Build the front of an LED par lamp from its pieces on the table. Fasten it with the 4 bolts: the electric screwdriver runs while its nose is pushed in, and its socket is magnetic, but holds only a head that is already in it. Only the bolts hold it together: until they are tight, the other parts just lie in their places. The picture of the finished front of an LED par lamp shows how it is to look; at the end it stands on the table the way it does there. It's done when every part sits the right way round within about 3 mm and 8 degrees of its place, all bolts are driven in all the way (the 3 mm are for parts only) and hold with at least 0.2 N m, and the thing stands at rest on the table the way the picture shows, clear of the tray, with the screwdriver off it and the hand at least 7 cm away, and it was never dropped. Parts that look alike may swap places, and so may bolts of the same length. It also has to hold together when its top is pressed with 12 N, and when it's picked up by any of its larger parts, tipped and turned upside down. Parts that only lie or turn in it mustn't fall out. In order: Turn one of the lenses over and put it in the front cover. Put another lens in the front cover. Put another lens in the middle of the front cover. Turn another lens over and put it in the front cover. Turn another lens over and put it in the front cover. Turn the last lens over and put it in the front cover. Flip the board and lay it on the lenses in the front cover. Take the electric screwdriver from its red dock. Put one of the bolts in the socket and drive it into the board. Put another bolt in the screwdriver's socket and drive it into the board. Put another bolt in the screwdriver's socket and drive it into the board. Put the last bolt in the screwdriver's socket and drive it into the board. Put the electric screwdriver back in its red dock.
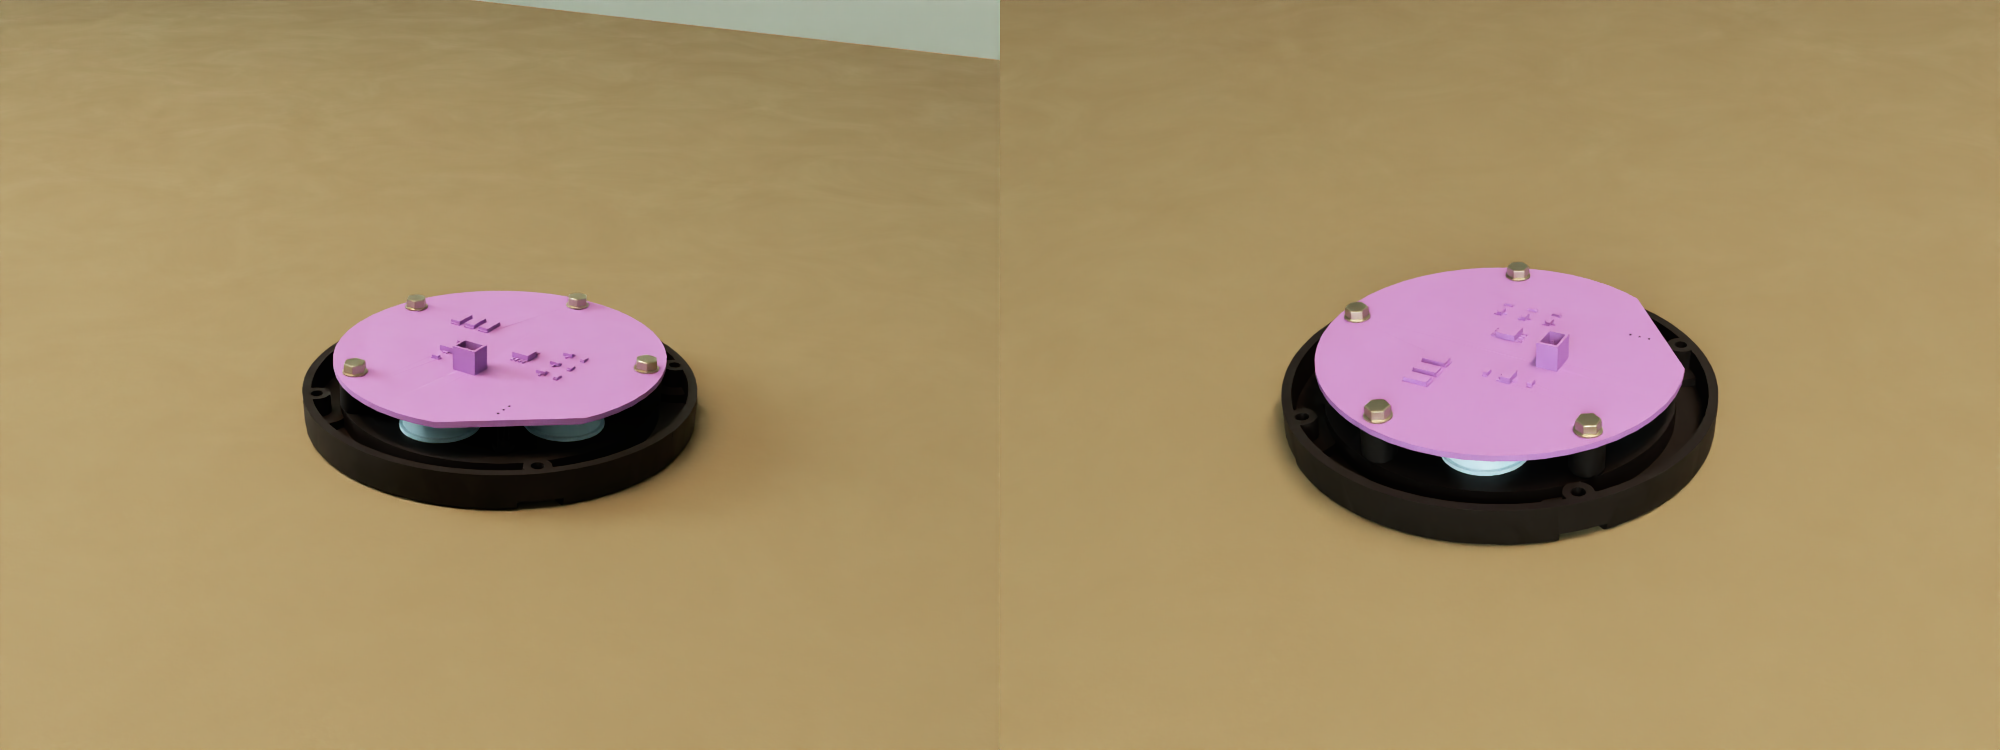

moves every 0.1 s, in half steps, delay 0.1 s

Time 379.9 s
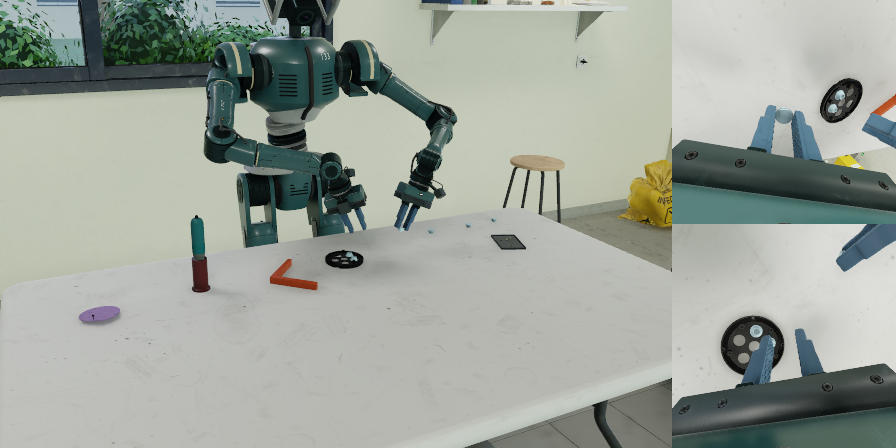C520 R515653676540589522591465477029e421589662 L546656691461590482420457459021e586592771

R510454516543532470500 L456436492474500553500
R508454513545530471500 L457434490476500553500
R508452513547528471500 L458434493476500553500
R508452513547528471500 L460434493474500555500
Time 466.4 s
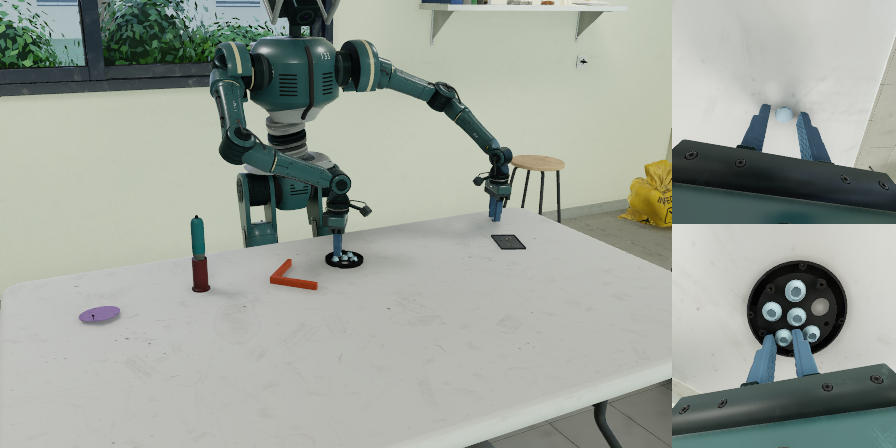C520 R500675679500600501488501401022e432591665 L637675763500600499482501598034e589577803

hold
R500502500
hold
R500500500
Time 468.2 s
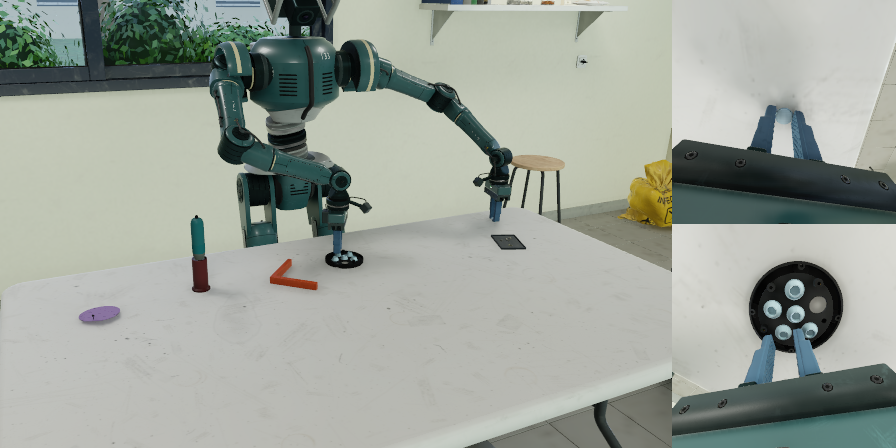C520 R500671679500600501488501401025e431591665 L637676763500600499482501598021e589578803

R500480500
hold
hold
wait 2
Re497508503
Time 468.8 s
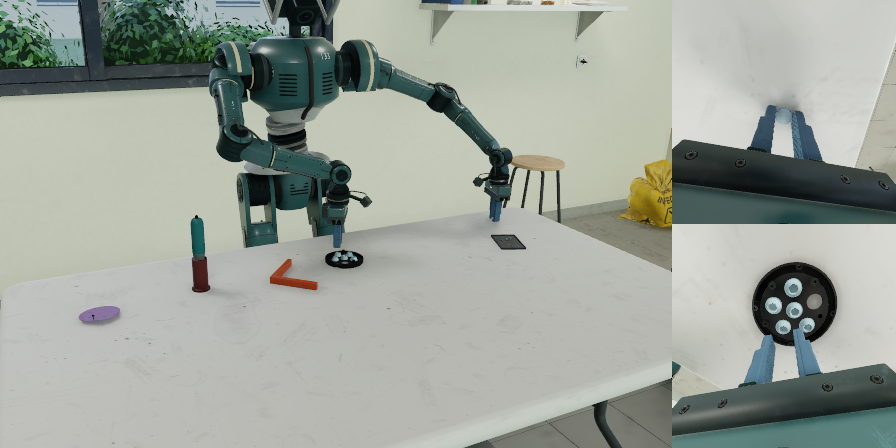C520 R500668679500600501488501401025e431589663 L637676763500600499482501598021e589578803

hold
hold
hold
hold
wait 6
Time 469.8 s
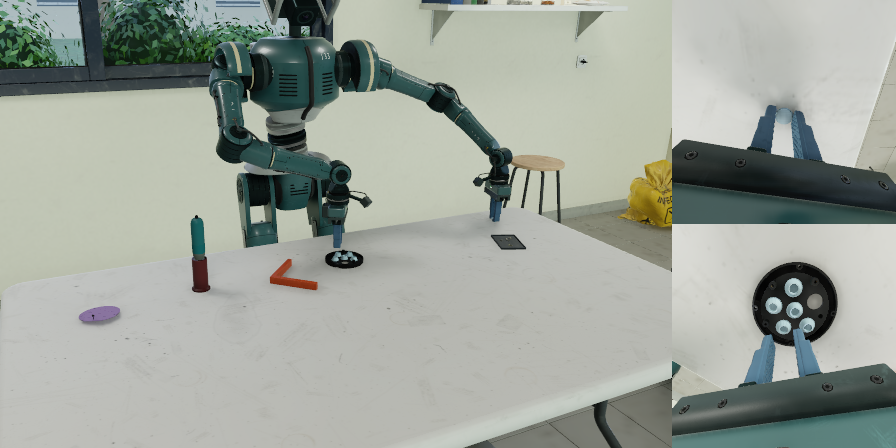C520 R500668679500600501488501401025e430590664 L637676763500600499482501598021e589578803

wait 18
L498496499
L498490499
L491480495499500504500
L480468485496500507500
L464462474493500515500
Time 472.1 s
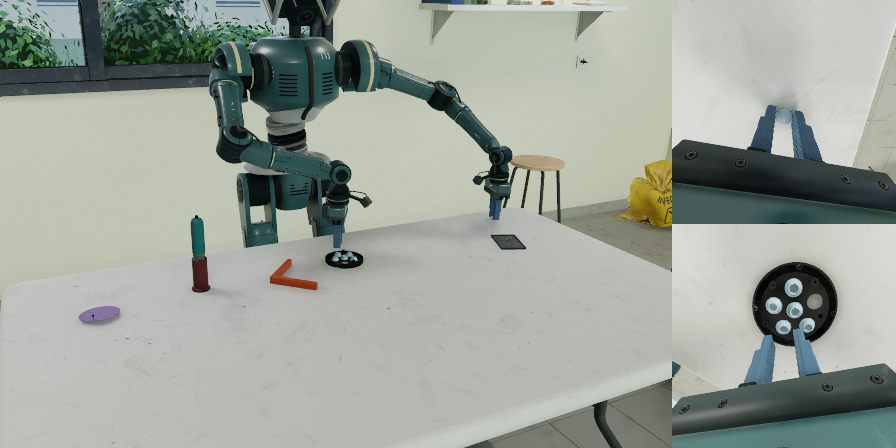C520 R500668679500600501488501401025e430590664 L636673763499600499482501598021e589576804

L443462460491500522500
L429464447487500527500
L419466440486500529500
L415470439486500531500
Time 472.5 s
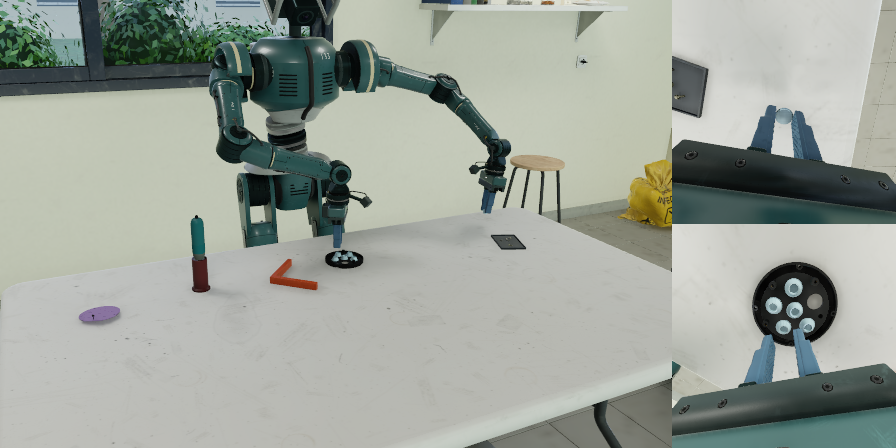C520 R500668679500600501488501401025e430590664 L625665755485599492481505598021e590570805

L414468440486500531500
R500496500501500498504 L412464442485500533500
R502490501503502497500 L413462444483500532500e501496496
R508482502508506490500 L414462442484500530500
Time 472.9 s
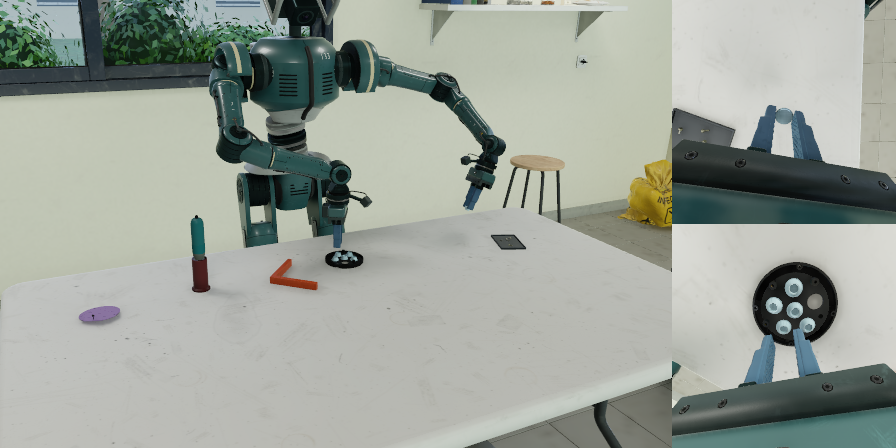C520 R500667679501600501488501401025e430590664 L606658742463591482480511597021e590570805

R513474504513512481500 L414462440486500531500
R517464506518516470500 L414462440486500531500
R523454507523520461500 L416462441486500531500
R527450509529524457500 L416462441484500530500
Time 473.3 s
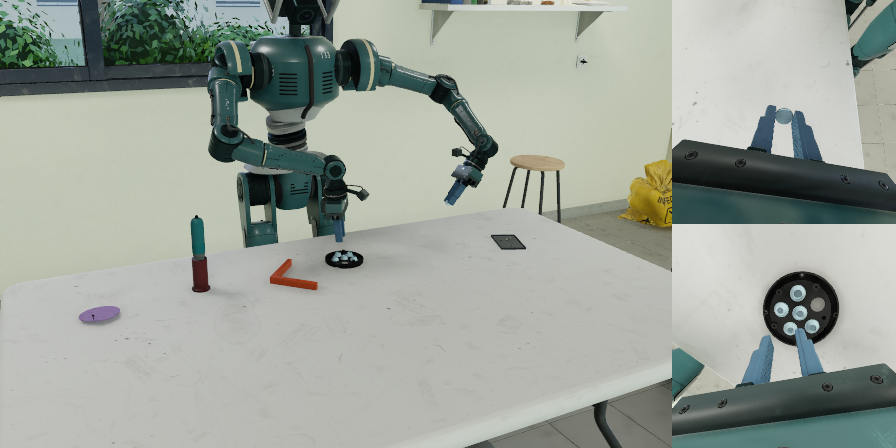C520 R503662680515598509482512402029e423589662 L588650730444578473476516596021e590571804

R527448507531524457500 L420462442484500530500
R527448509535524457500 L418462442485500533500
R527448509537522457500 L420460442486500531500
R525448508539520458500 L418460442486500531500
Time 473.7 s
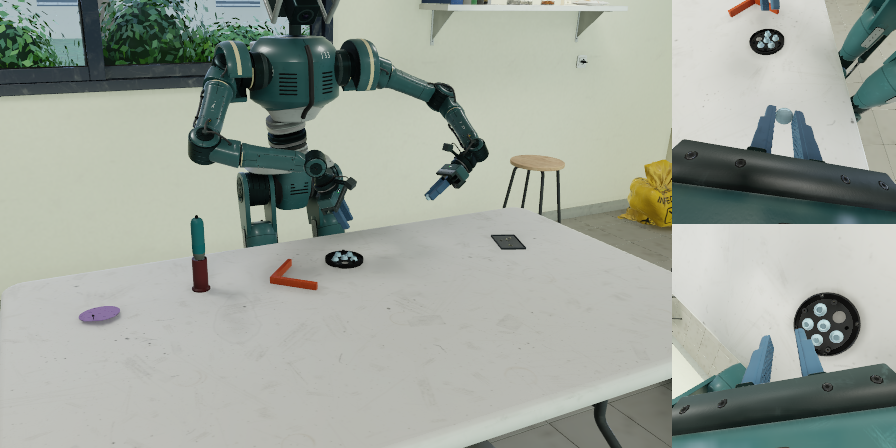C520 R509650682548584525473541413029e409591664 L569642717427559465472521594021e588579802

R523446507538518460500 L418460442486500531500
R523444507540516461500 L418460442486500531500
R522442509542514461500 L418458442484498530500
R519444506544512462500 L417458444484498530500
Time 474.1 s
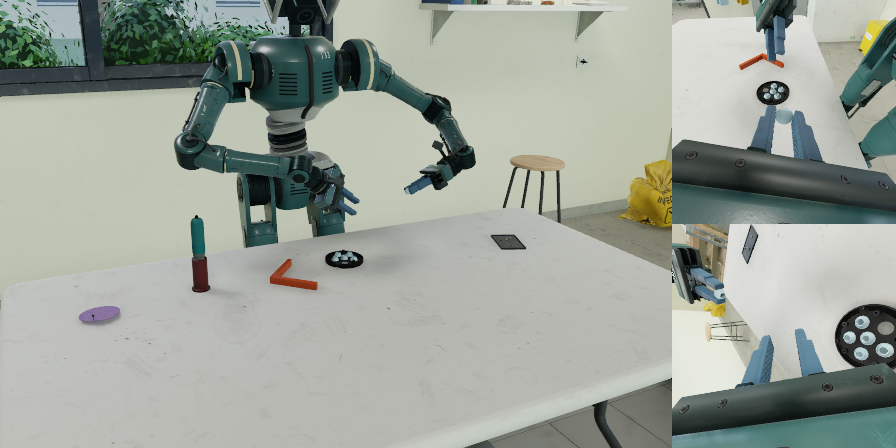C520 R514638683574556537480571433029e400597669 L551633704416537460467524591021e585589796

R519442506545510460500 L419456444486500531500
R519444506543508464500 L424458448486500529500
R517450506540506469500 L433466455487500525500e473544466
R513460504532504473500 L447474464489500522500
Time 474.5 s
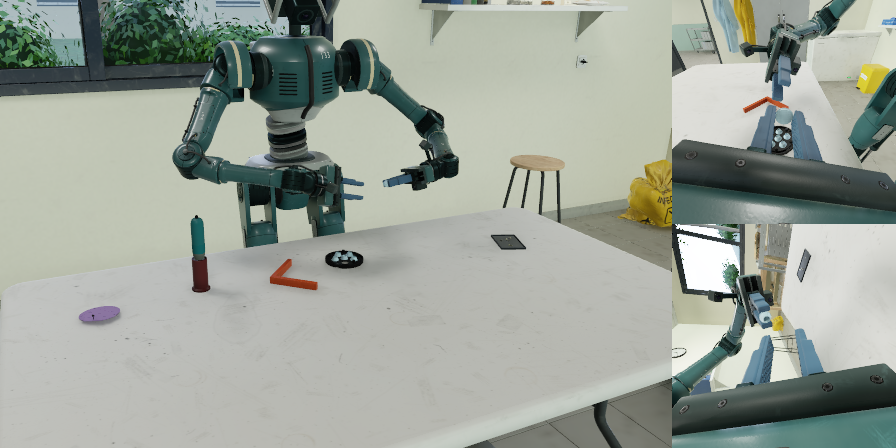C520 R518626684588520543498592460029e398607679 L534624692411513457461525589021e578601789

R508474502521502482500 L466484474493500515500
R504484501512502489500 L483490488498500508500
L493496496
hold
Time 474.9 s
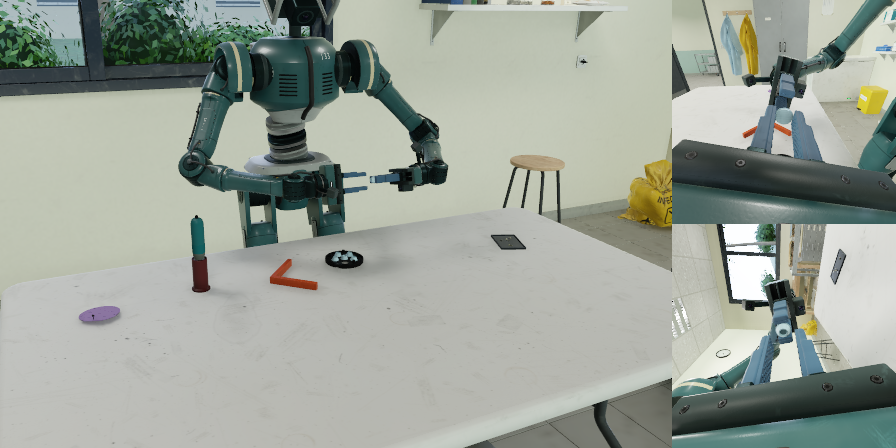C520 R520619685590500543511597477029e400613686 L526620687410500457458525587021e574607784

hold
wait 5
R502498501
R505498504
R511500506
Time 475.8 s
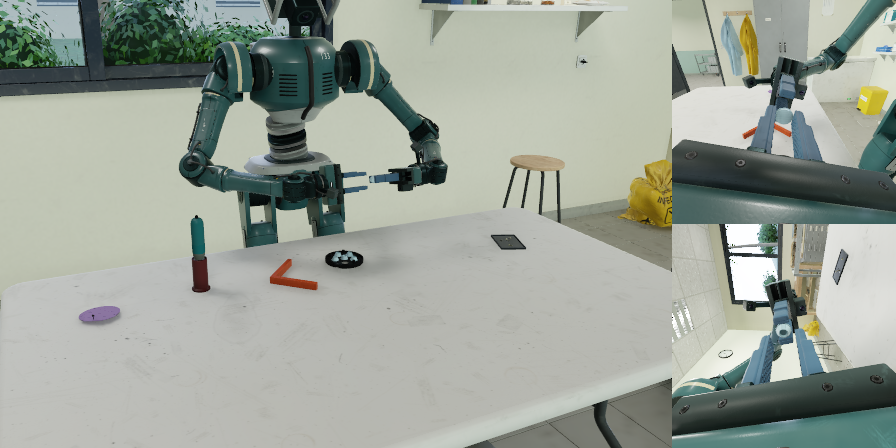C520 R520619685591499542512597477029e400613686 L525620687410500457458525587021e574607784

R516500507
R518500508
R518500508
R515500507
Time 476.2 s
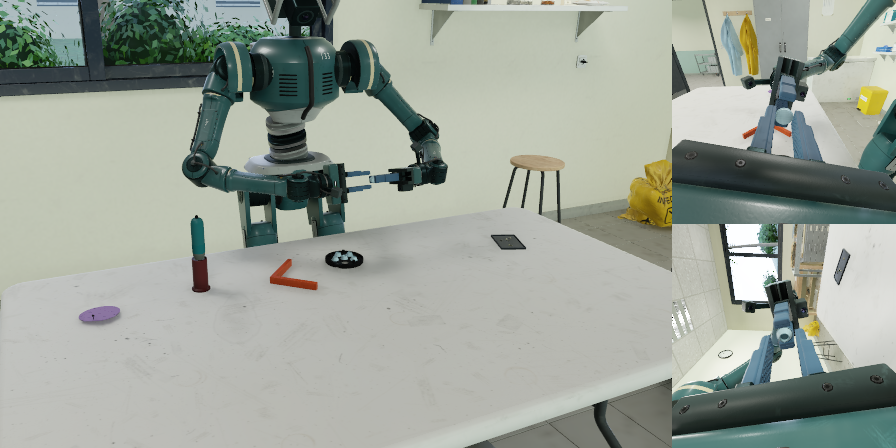C520 R523619686591499542512597477029e402614686 L525620687410500457458525587021e574607784

R509500505
R506500502
hold
hold
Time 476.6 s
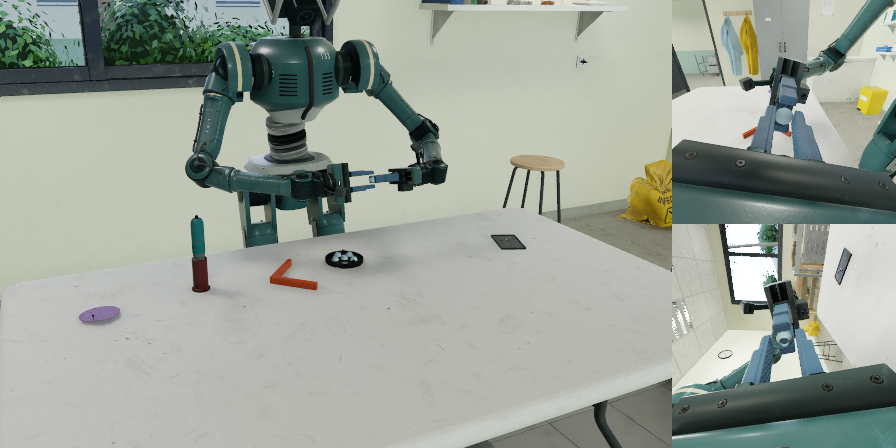C520 R525619687591499542512597477029e404614686 L525620687410500457458525587021e574607784

hold
Le487512502
hold
hold
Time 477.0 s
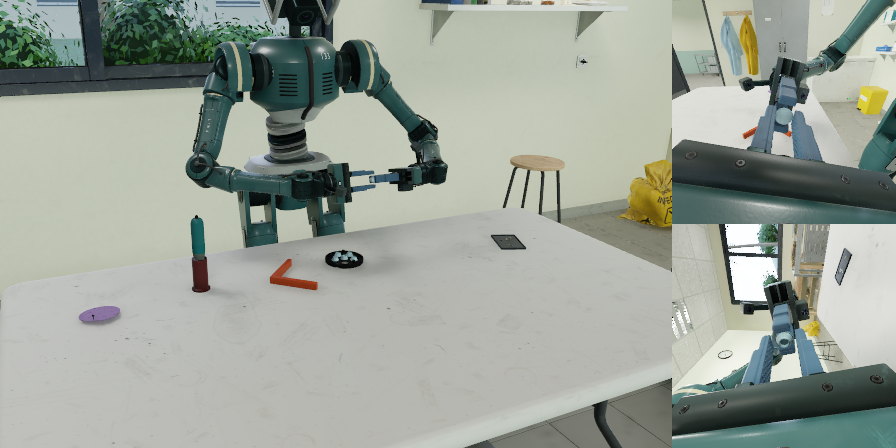C520 R526619687591499542512597477029e404614686 L525620687410500457458525587021e573608784

hold
hold
hold
R500500500500500500491
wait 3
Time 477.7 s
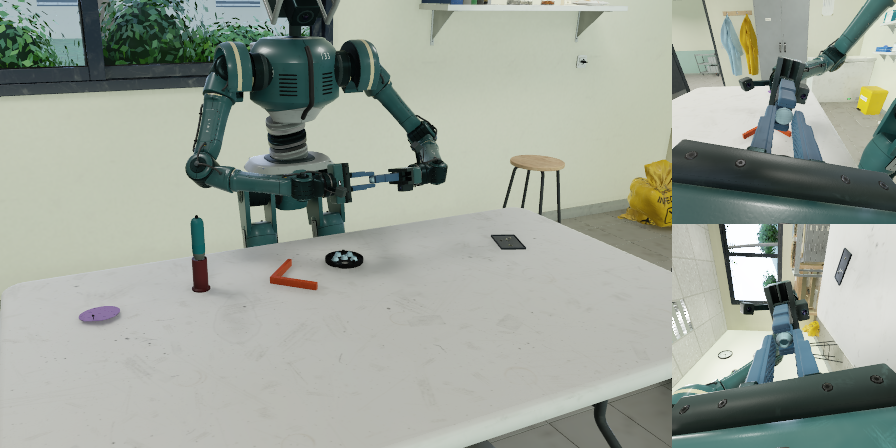C520 R526619687591499542512597477022e404614686 L525620687410500457458525587021e572608784

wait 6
L500500500500500500515
L500500500500500500509
hold
R498500499 L504500501
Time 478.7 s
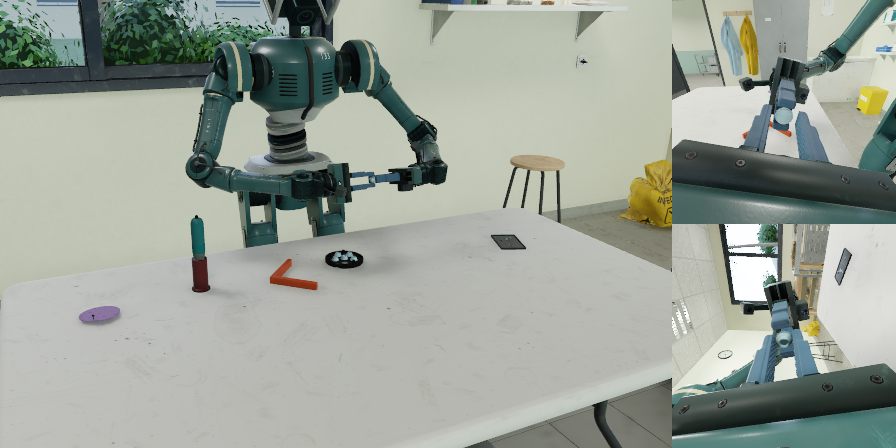C520 R526619687591499542512597477022e404614686 L525620687410500457458525587030e572608784

L508500502
R495506496499500504500 L516500507
R490514491494500511500 L527502515
R486528485488500523500 L539502521
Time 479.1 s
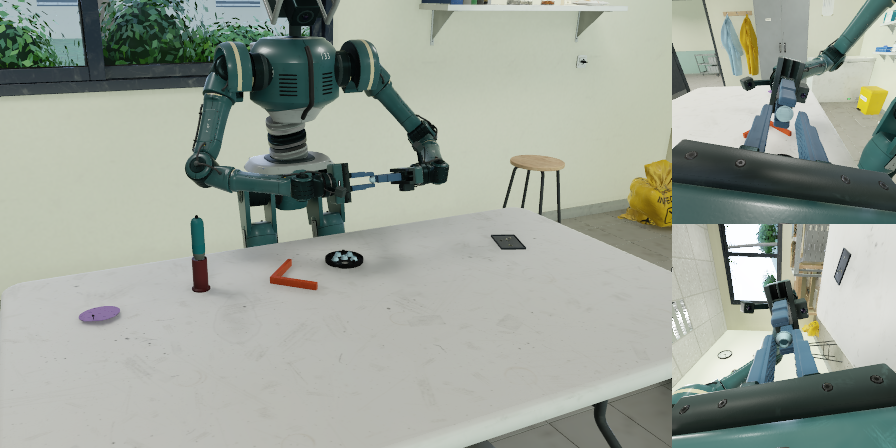C520 R525620687591500542511597477022e404614685 L527620687410500457458525587030e573608785

R483546482484500537500 L550502527
R482558477479500546500 L547502524
R480568477475500551500 L533500515
R479572474473500556500 L520500509
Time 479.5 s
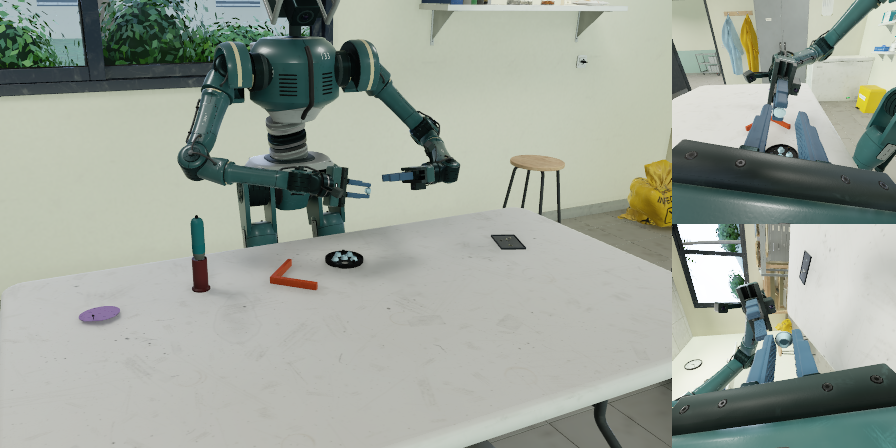C520 R522629683587527541487593466022e401604675 L537621692410500457458525587030e575605789

R476574471473500558500
R474570470473500556500
R473568472473500556500
R475566473473500558500
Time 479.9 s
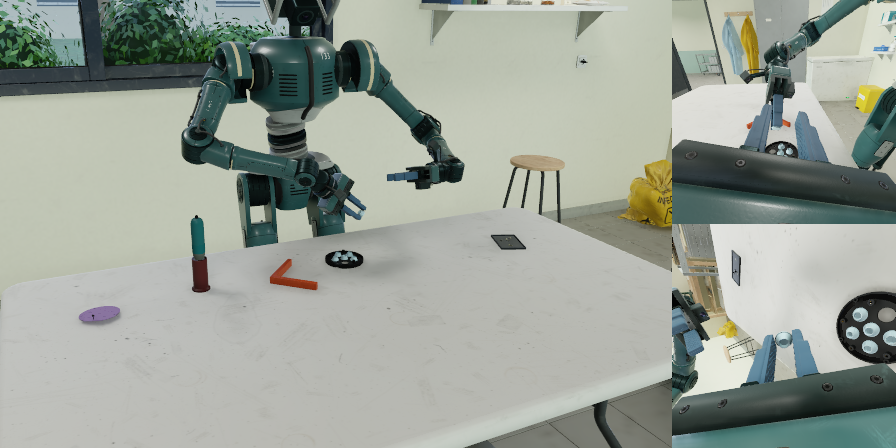C520 R517644678567567531452572449022e407589663 L539621693410500457458525587030e576604789

R474564470473500558500
R472562470473500556500
R471560472474502555500
R473556474478502549500
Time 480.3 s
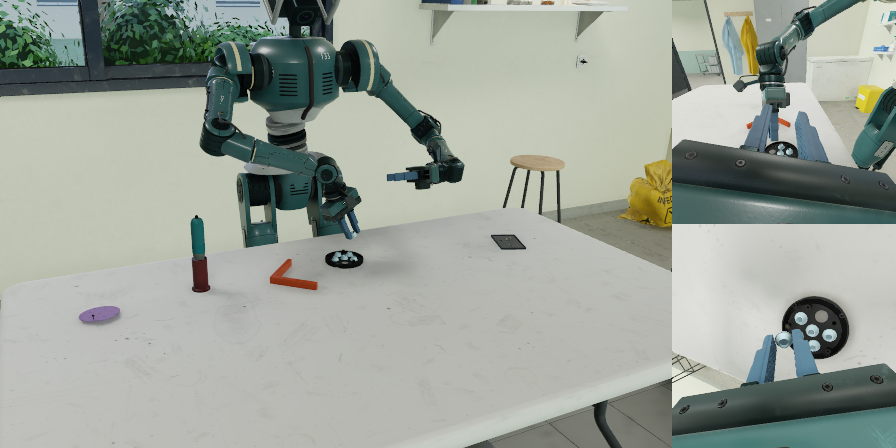C520 R511659671532594515429534438022e422584659 L539621693410500457458525587030e576604789

R478548478481500540500
R486536485487498525500
R494524494494500513500
R497514497498500506500
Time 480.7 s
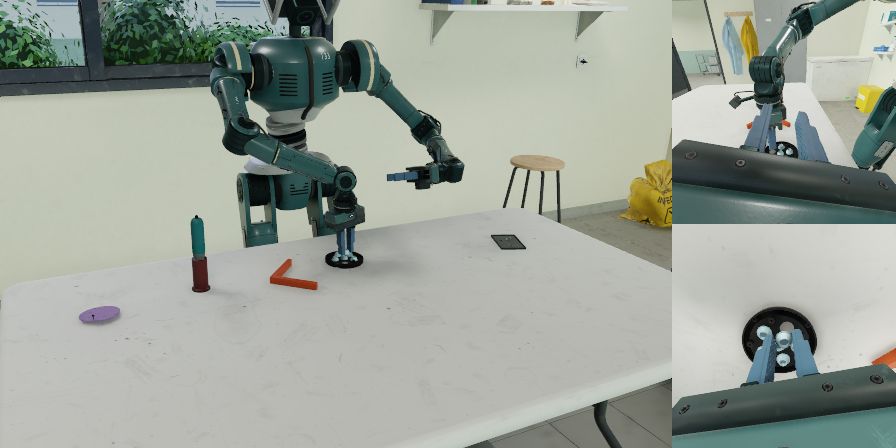C520 R506669667503600501423503436022e436584662 L539621693410500457458525587030e576604789

hold
hold
hold
hold
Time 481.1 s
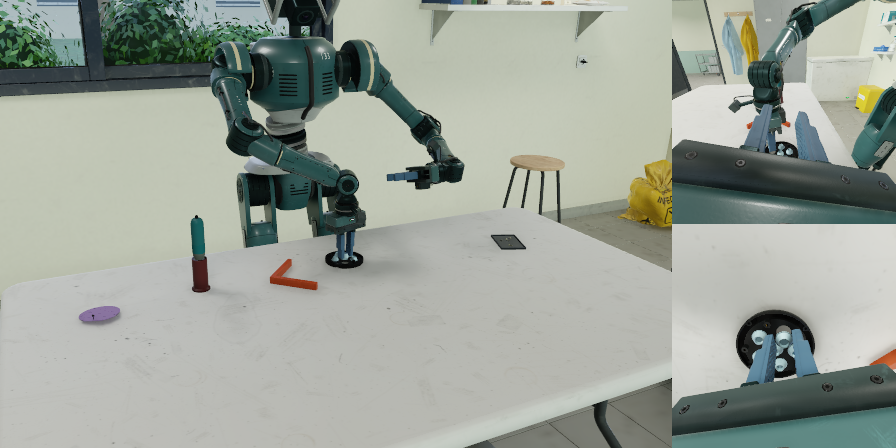C520 R506671666500600501423501436022e438585663 L539621693410500457458525587030e576604789

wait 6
R500504500
R500510500
R499516502
R500518500
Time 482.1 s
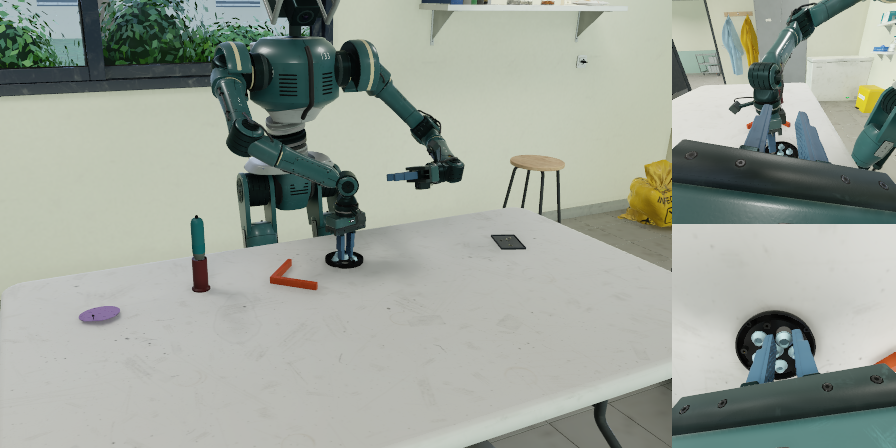C520 R506672666501600501423501436022e438585663 L539621693410500457458525587030e576604789

R500516500
R500512500
R500508500
hold
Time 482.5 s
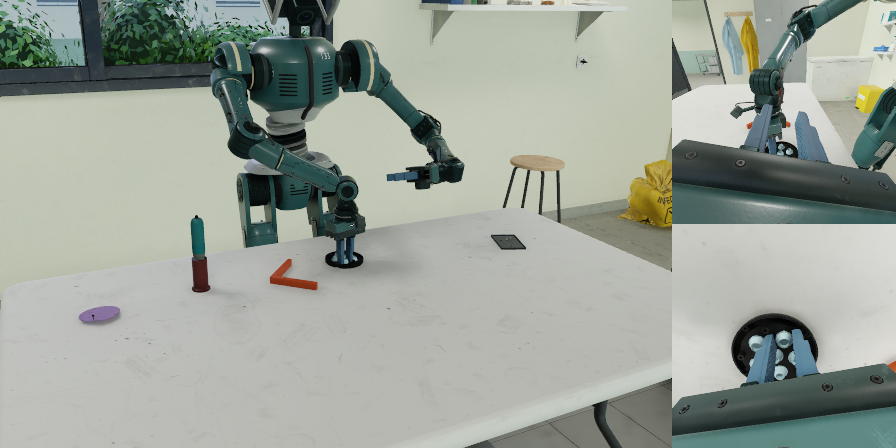C520 R506675666501600501423501436022e438587664 L539621693410500457458525587030e576604789

hold
hold
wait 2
Re496510505
hold
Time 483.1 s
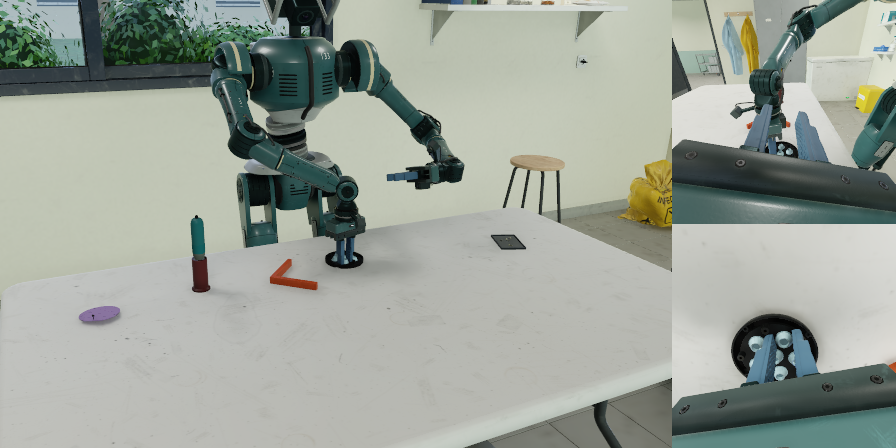C520 R506676666500600500423501436022e439587664 L539621693410500457458525587030e576604789

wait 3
R500500500
R500498500
hold
R503498499501500503500
R503500499
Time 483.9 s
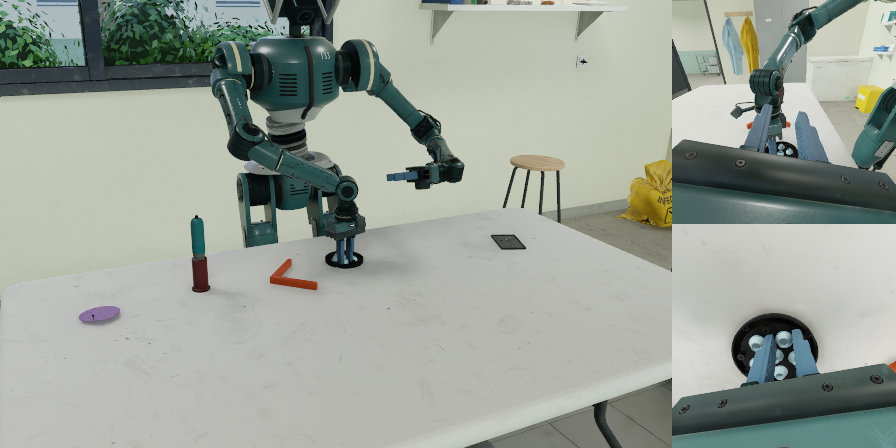C520 R506675666500600501423501436022e438588665 L539621693410500457458525587030e575604789

R503504499
hold
hold
hold
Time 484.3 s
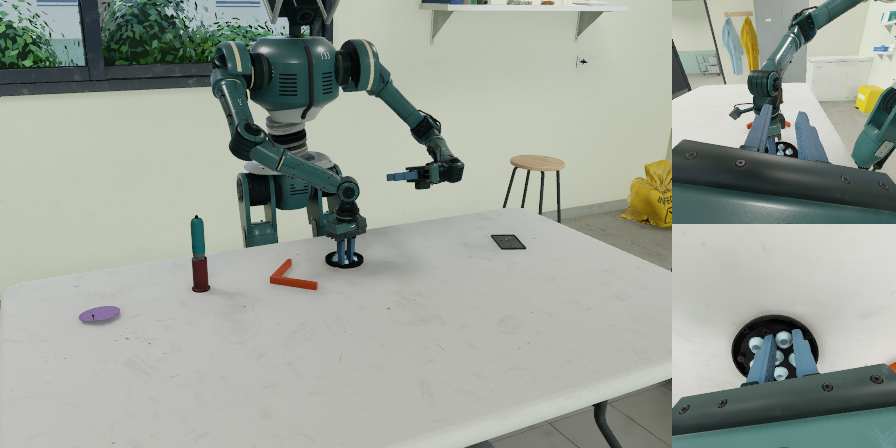C520 R506676666499600501423500436022e439588666 L539621693410500457458525587030e575604789

R500502500
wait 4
R500502500500500500505
R500502500500500500503
hold
R502500501
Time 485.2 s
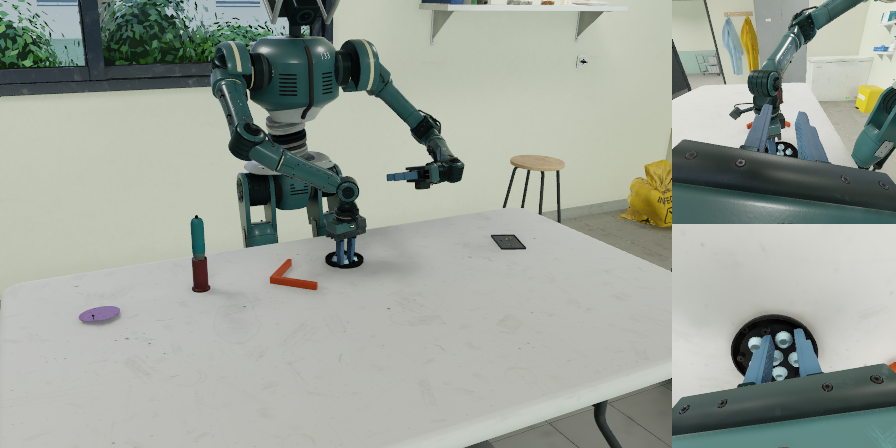C520 R506676666500600501423500436025e439588665 L539621693410500457458525587030e575604789

R500494500
R500482500
R500470500
R502466501
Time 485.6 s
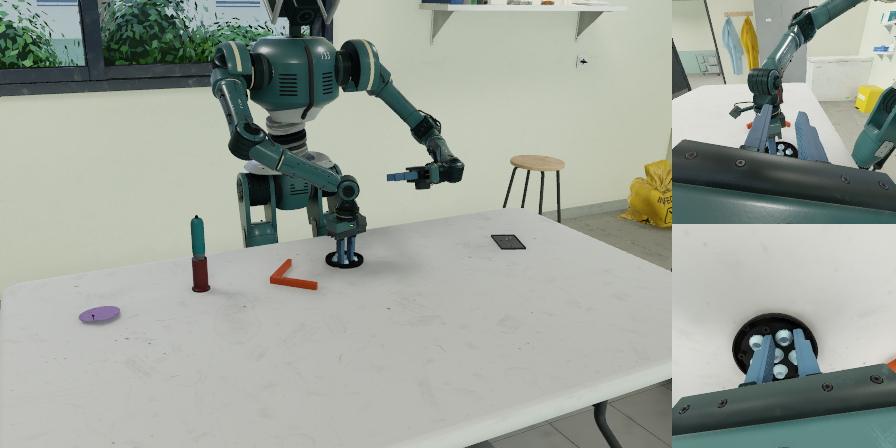C520 R506675666499600501424500436025e438588665 L539621693410500457458525587030e575604789

R500472500
R498482499
hold
R500498500
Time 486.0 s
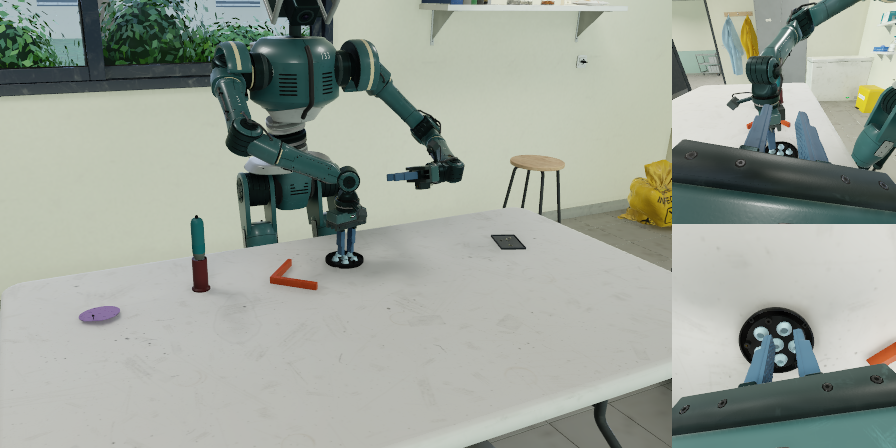C520 R506668666500600501423500436025e437585663 L539621693410500457458525587030e575604789

hold
hold
Re496514505
hold
hold
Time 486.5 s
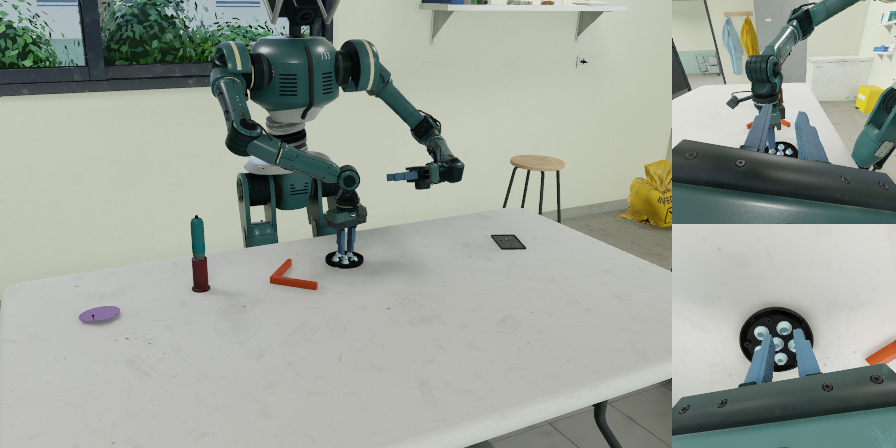C520 R506668666499600501423500436025e437586663 L539621693410500457458525587030e575604789

hold
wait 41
R501500498
R504498493
R507494485
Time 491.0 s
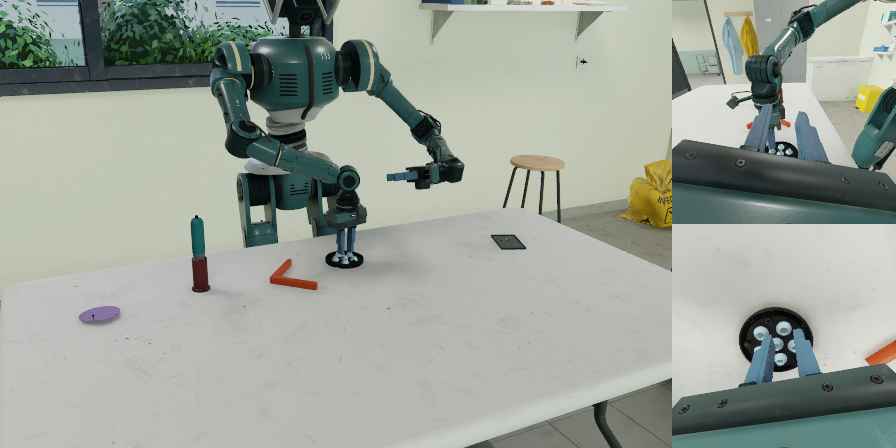C520 R506668666499600501423500436025e436586663 L539621693410500457458525587030e576604789

R513488473
R519484460499500497500
R523482455
R520482458
